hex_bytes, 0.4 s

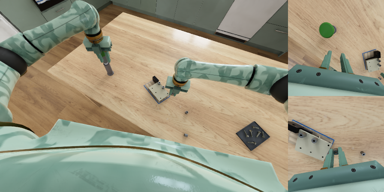R 168 530 289, 1 100 -1, 97 -1 -26, 15. L -210 410 432, 0 100 0, 100 0 0, 29. Base. Camera 601, 0 89 46, 100 0 0

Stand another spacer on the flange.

8836F48CA800800800FF6800800800800800800BD3800800800
